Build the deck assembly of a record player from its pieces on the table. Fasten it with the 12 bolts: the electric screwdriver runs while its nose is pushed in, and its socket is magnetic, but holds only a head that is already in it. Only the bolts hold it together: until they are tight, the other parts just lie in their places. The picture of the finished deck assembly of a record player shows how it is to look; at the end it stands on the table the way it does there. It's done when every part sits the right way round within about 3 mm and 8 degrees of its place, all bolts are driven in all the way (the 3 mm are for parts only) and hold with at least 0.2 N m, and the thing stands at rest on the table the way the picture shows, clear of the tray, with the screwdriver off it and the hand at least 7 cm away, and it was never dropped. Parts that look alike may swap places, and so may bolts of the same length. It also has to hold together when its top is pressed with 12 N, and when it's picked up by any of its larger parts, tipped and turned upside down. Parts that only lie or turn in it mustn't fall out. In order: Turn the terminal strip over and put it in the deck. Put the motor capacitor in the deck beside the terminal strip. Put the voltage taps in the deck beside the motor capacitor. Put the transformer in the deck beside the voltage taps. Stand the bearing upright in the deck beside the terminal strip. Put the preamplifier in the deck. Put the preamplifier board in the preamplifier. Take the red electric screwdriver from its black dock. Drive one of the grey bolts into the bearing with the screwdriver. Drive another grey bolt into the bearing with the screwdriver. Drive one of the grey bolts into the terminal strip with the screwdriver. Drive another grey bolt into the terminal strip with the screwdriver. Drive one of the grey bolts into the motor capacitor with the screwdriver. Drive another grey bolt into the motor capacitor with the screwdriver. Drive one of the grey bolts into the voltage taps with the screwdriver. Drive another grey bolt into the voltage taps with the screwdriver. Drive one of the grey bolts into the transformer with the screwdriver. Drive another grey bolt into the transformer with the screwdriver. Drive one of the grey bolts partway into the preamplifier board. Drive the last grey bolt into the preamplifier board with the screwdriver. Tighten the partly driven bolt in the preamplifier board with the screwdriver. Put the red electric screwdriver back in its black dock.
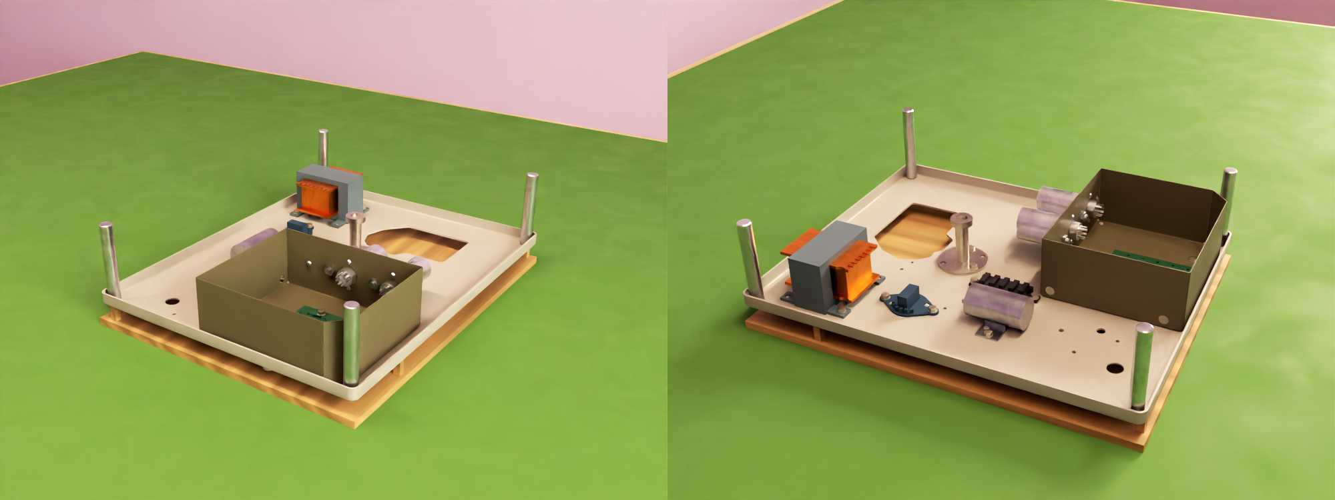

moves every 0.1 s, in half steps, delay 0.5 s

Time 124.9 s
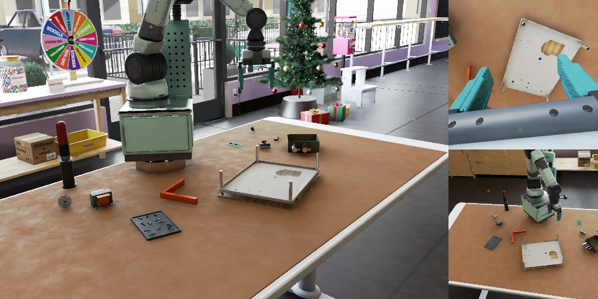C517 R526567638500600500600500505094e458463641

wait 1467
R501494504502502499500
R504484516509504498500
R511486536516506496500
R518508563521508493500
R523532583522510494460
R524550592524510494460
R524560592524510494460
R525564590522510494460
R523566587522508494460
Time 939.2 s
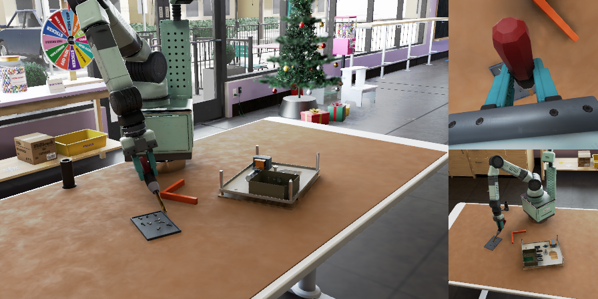C517 R443615559522598496591481536031e400490592

R590450556530512504500e540498490
R590454556532512505500
R591460554532512505500
R591464552530510504500
R594468551529510506500
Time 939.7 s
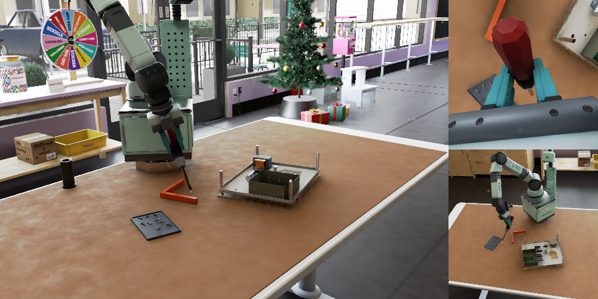C517 R463599573522596519594474520031e406483596

R594472549529510506500
R594476549531512507500
R591480546531510507500e557540468
R593486545531510509500
R594492543530510510500
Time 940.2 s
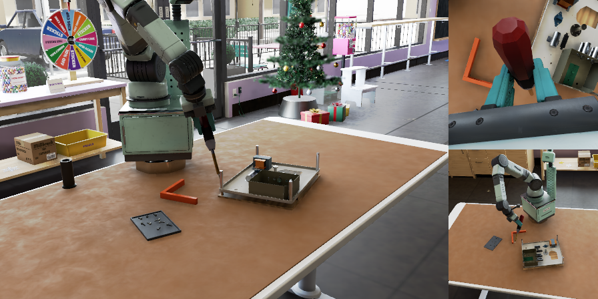C517 R486589587520588543597476504031e418484592

R593500540530510510500
R590512535532508511500e571576468
R582526527532508511500
R561542513528508510500
R537550500521506508500
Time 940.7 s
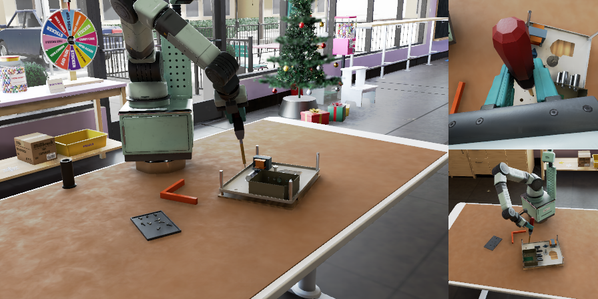C517 R511584599519575564598484489031e434493585

R518546497
R504534499
R500516500
R500504500
R500498500502500501500
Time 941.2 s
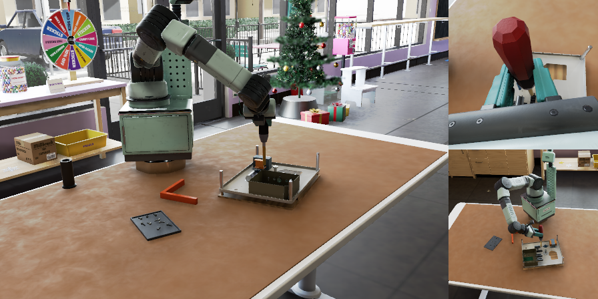C517 R531591605518557580598498480031e453511577

hold
hold
hold
hold
hold
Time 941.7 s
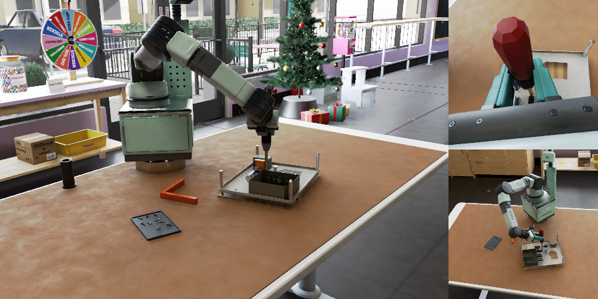C517 R532597605518556581598500479031e456519575

hold
hold
hold
hold
hold
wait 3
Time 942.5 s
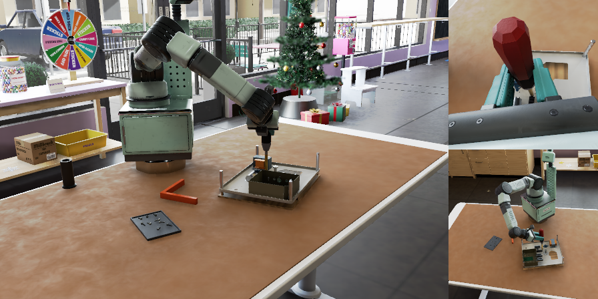C517 R532597605518555582598500479031e456519575

hold
hold
hold
hold
hold
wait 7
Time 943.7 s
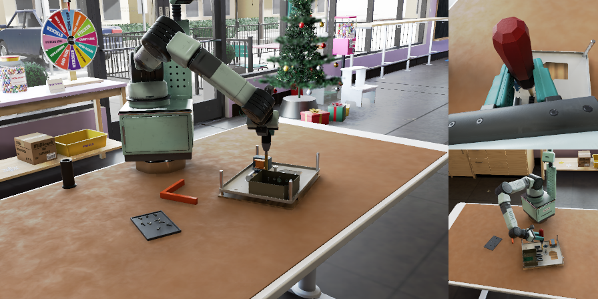C517 R532597605518555582598500479031e456519575

hold
hold
hold
hold
hold
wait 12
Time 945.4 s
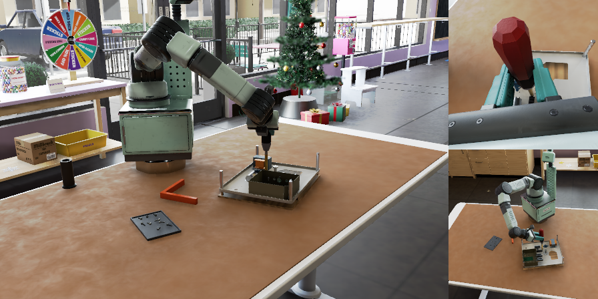C517 R532597605518555582598500479031e456519575

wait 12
R500500500
R500504500
R500508500
R500508500
R500508500
R500510500
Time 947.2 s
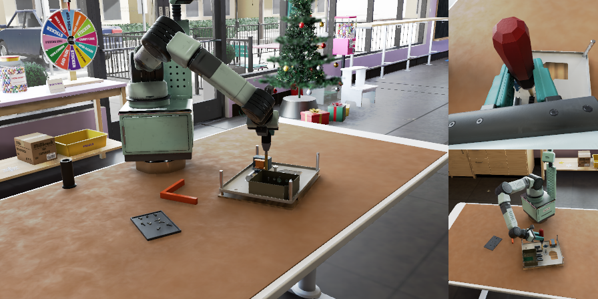C517 R532597605518555582598500479031e456519575

R498508499
hold
hold
hold
hold
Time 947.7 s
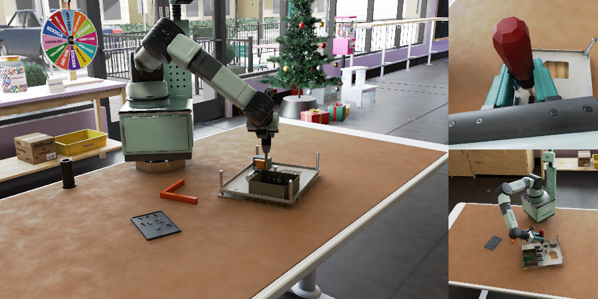C517 R532599605517555582598500479031e456520575

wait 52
R502502501
R502508501
R500510500
R500510500
R499508502
R499508502
hold
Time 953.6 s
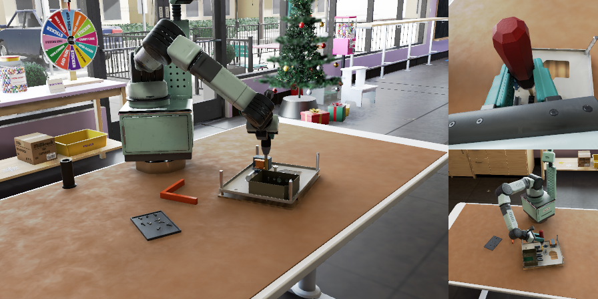C517 R532600605518555582598500479031e457521575

hold
hold
hold
hold
hold
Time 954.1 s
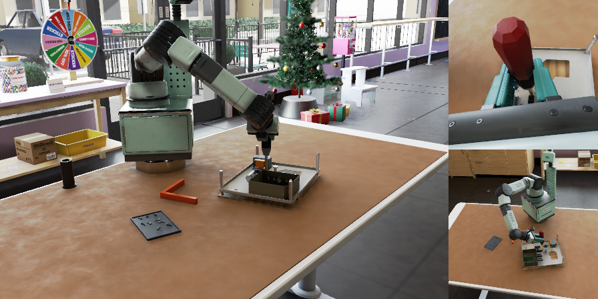C517 R532601605517555582598500479031e457522575

hold
hold
hold
R500506500
hold
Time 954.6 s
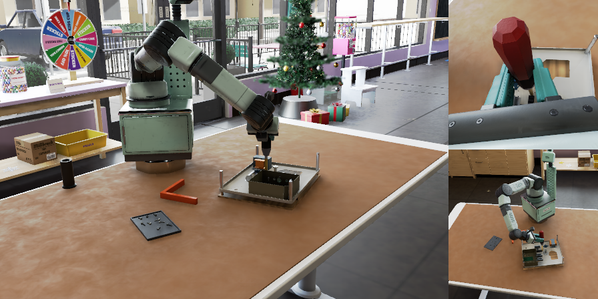C517 R532601605517555582598500479031e457522575

hold
R499506502
R499508502
hold
hold
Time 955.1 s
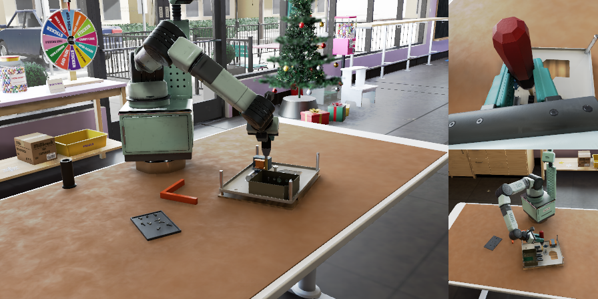C517 R532601605517555582598500479031e457522575

hold
hold
hold
hold
hold
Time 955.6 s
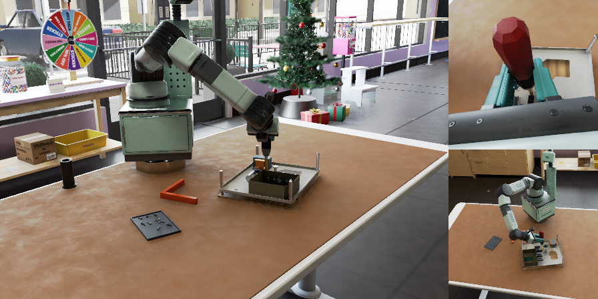C517 R532601605517555582598500479031e457523575

hold
hold
R499506502
hold
hold
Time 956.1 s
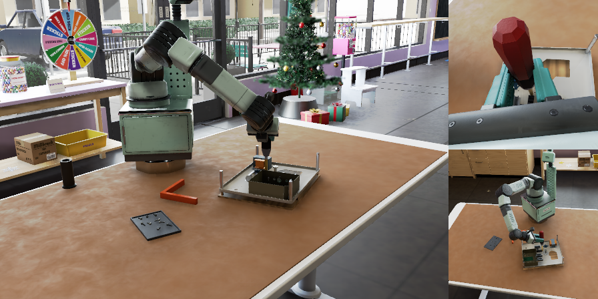C517 R532601605517555582598500479031e457523575

R500506500
hold
hold
R499506502
hold
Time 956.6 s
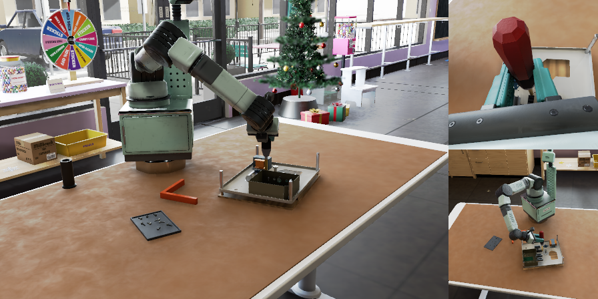C517 R532602605517555582598500479031e457523575

R499506502
hold
hold
hold
hold
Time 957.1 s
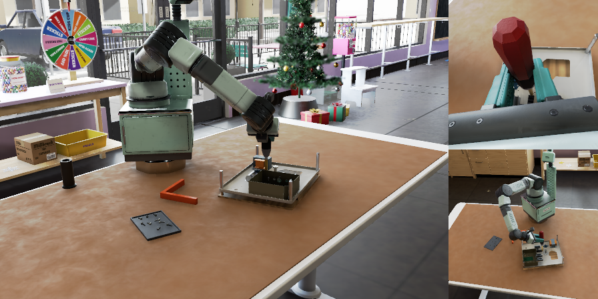C517 R532602605517555582598501479031e457523575

R499506502
hold
hold
R500506500
hold
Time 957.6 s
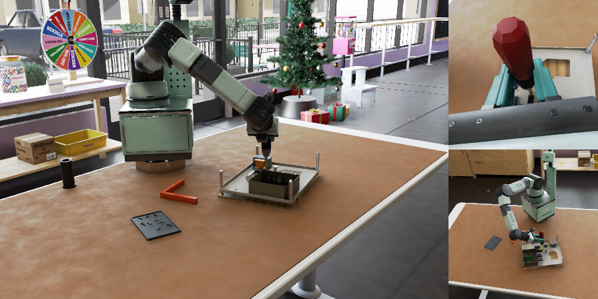C517 R532602605517555582598500479031e457523575

R499506502
hold
R499506502
hold
hold
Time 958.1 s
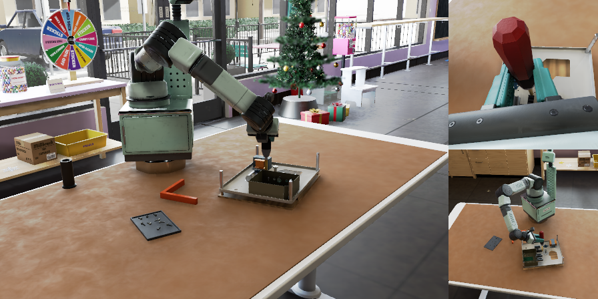C517 R532602605517555582598500479031e457523575

hold
hold
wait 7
R499502502
R500492500
R500476500
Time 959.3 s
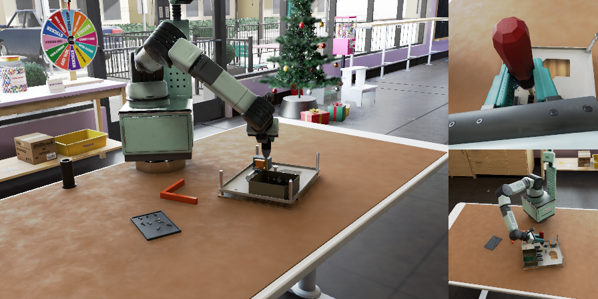C517 R532602605517555582598500479031e457523575

R500456500
R500442500
R499444498
R498460499e489482503
R500478500
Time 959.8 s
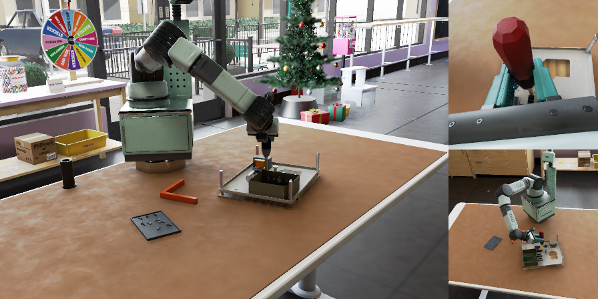C517 R532601605517555582598500479031e457522575

R500492500
hold
hold
hold
hold
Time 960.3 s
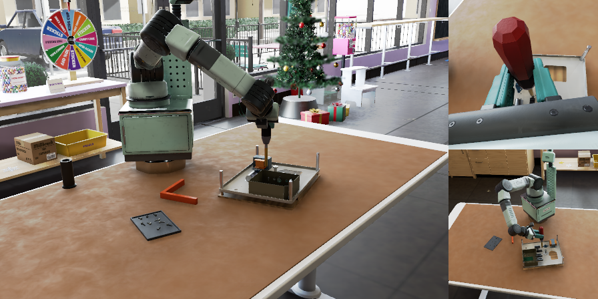C517 R532590605518555582598500479031e455515577

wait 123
R495482495
R489464489
R471454469500502500500
R452456449500504500500
R436462432500508500500
R432474431500508500500
R429484428498508501500
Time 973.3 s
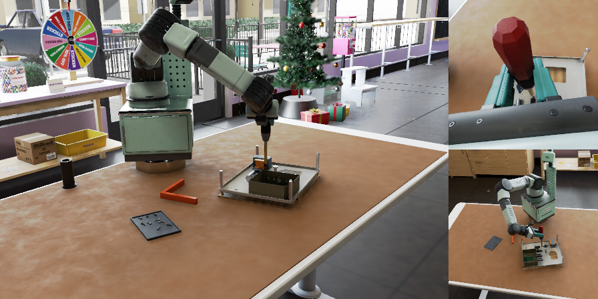C517 R531587604517555582598500479031e454514577

R425488425498510501500
R427492426498512501500e441500494
R427496426498512499500
R427500426500512500500
R427504426500514500500
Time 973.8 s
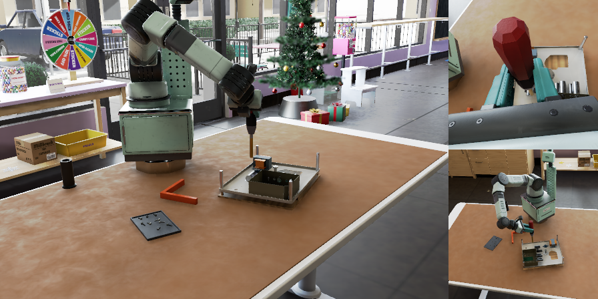C517 R517578590522556580596500474031e442507577

R428506424498516501500
R428508424498516501500
R429510426500516500500
R429512426501518498500
R429516426500520500500
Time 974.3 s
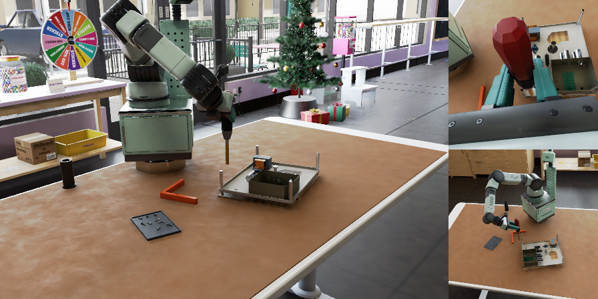C517 R498577571530557576593500464031e428506576

R431518427500520500500
R432524429502520499500
R432530429503522497500
R441538436503522497500e471564486
R446544439503522497500
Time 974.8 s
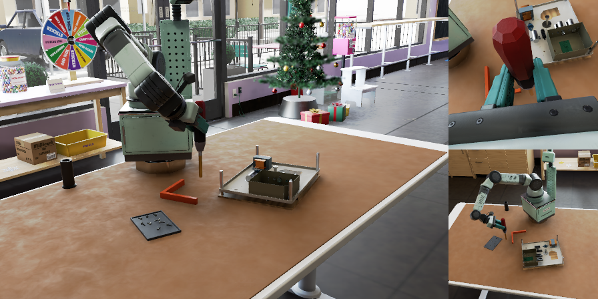C517 R479580552541558570586500449031e417511574

R462544456503520497500
R479540478502514499500
R492526492502508501500
hold
hold
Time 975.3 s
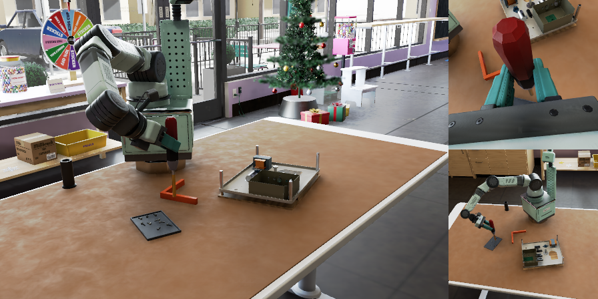C517 R461588534555556562575500434031e409524571

hold
hold
hold
hold
R500498500501500498500
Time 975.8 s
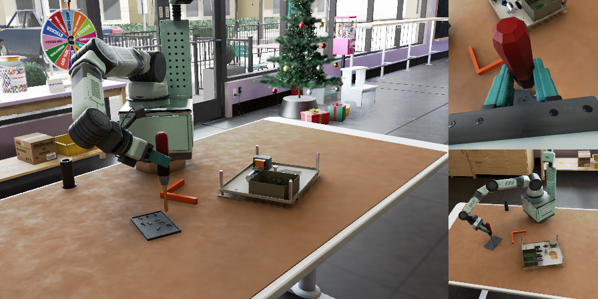C517 R457595529561555557569500427031e407533570

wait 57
R500502500
R500510500
R501520498
R501530498
R500532500
R498526501
R498520501
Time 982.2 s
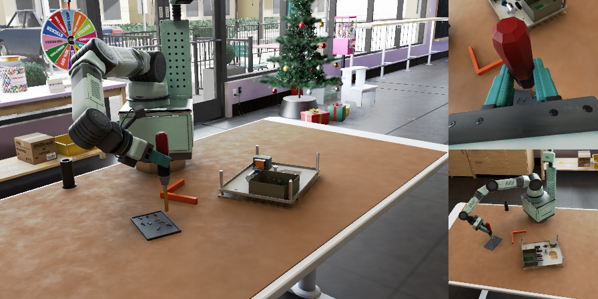C517 R457595529561554557569500427031e407533570

R500512500
R500508500
R500506500
R500506500
R501504498
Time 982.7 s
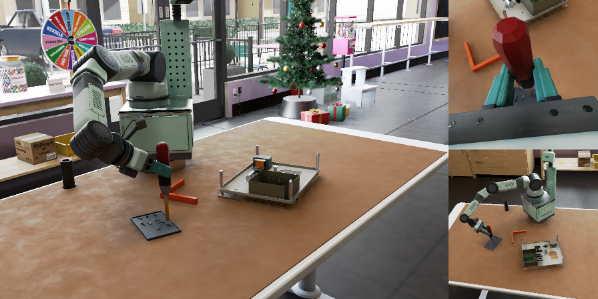C517 R457603529561554557569500427031e407537569

hold
R500502500
R500502500500502500500
R501502498500508500500
R503502497500516500500
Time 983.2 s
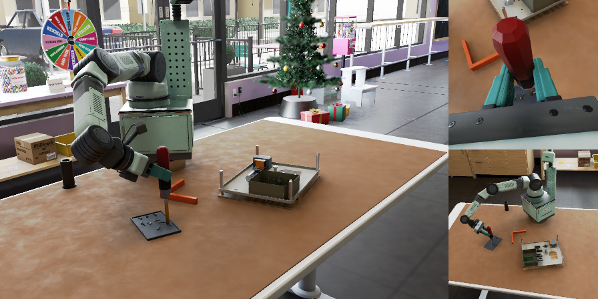C517 R457605529561554557569500427031e408539568

R504502493500524500500
R505502491500532500500
R505502491499534502500
R503500490498534501500e455468519
R503500488498534501500
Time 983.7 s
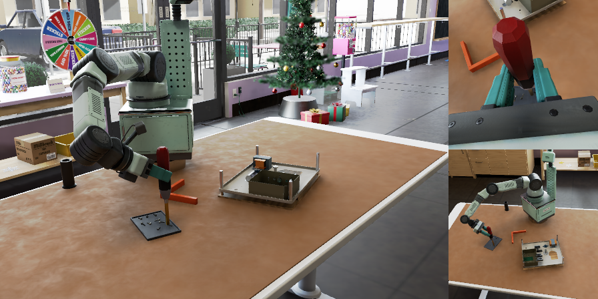C517 R457605529563554556566500425031e407539569

R503502488498534499500
R505502491500532500500
R505500491500534500500
R505500491499534502500
R505502491499532502500
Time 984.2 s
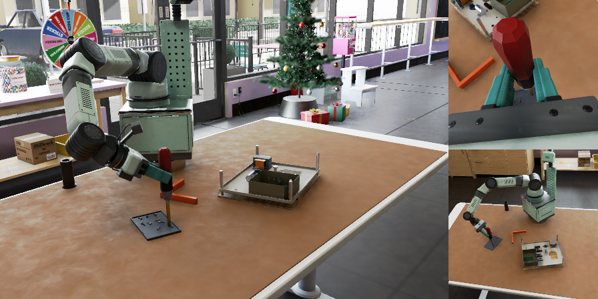C517 R459605526576554536542500409031e398532572

R502502492500526500500
R502500494500518500500
hold
hold
R501500498
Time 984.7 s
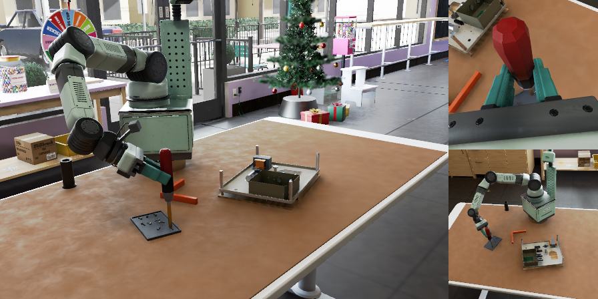C517 R460605524583555511513500401031e389524578

R500496500
R500494500
R501490502498500499500
R502482507494496500500
R503480513487492501500
R503484526480486505500
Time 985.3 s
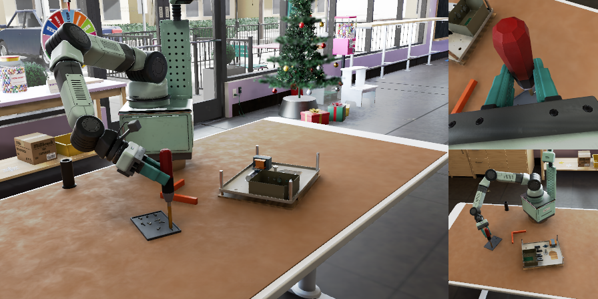C517 R460605523584555503503501400031e386522580

R504492538474482505500
R504496547469478506500
R497502547469478506500e473486524
R495502546469476506500
R494506544469476506500
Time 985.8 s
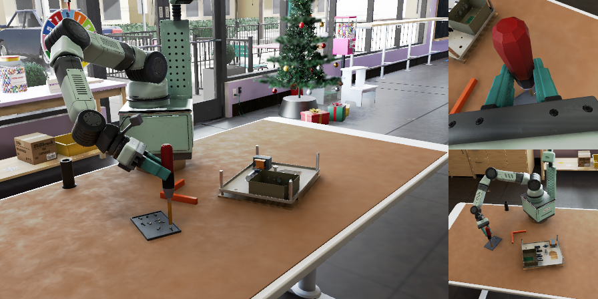C517 R461602525583556502506494400031e385519581

R492510543471476507500
R490512543471476507500
R488514544471476507500
R486516542471476507500
R483518539471474507500
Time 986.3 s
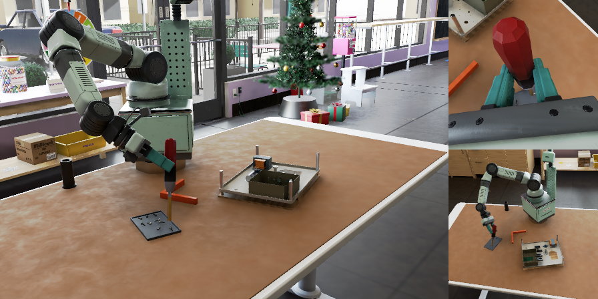C517 R461602537579562502527469409031e380514587

R482518536471474507500
R480520534474474505500
R479522531473474507500
R477524529473474507500
R475524528473472507500
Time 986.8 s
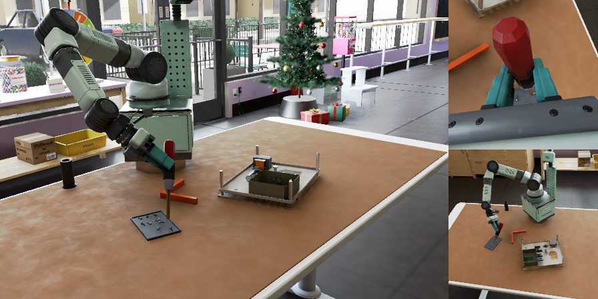C517 R458606548574567501547449428031e375512591

R472524525473472507500
R471526523473472507500
R470526519475472508500
R470528517475472508500
R470526512475472508500
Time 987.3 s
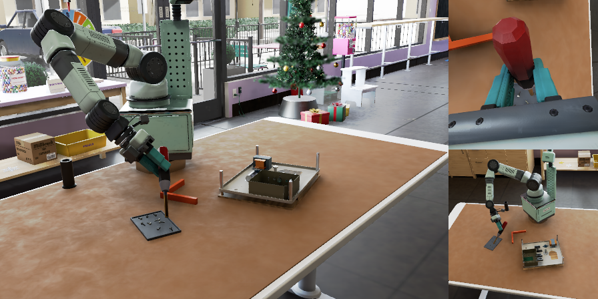C517 R453612556569572501565438456031e370512595

R471526508475470508500
R470526502476470506500
R474524497479474507500
R483520493486482505500
R492514492491488504500
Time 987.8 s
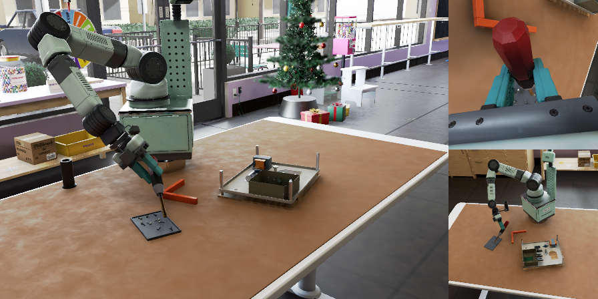C517 R445620561564577500576436489031e366514598

hold
R501500498
R501498498498500499500
hold
R500498500
